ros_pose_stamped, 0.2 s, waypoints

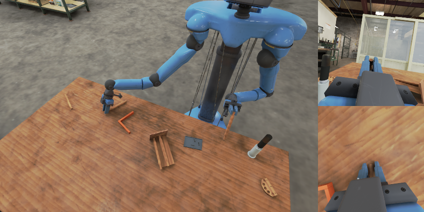R 558 -692 780, 37 -18 -91, -46 -89 -1, 23. L 374 134 991, 91 9 41, 11 -99 -3, 13. Base. Camera 1079 2 1724, -59 -28 -76, -43 90 -1
right_pose: {position: {x: 0.5581, y: -0.6917, z: 0.7799}, orientation: {x: 0.950, y: -0.231, z: 0.207, w: 0.045}}
right_gripper: {position: 0.0228}
left_pose: {position: {x: 0.3741, y: 0.1342, z: 0.9910}, orientation: {x: -0.542, y: -0.019, z: -0.838, w: 0.055}}
left_gripper: {position: 0.0133}
base: {forward: 0.0000, left: 0.0000, turn_left: 0.000}

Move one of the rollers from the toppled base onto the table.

right_pose: {position: {x: 0.5581, y: -0.6917, z: 0.7859}, orientation: {x: 0.950, y: -0.230, z: 0.205, w: 0.045}}
right_gripper: {position: 0.0268}
left_pose: {position: {x: 0.3746, y: 0.1339, z: 0.9917}, orientation: {x: -0.542, y: -0.020, z: -0.838, w: 0.054}}
left_gripper: {position: 0.0001}
base: {forward: 0.0000, left: -0.0004, turn_left: 0.000}
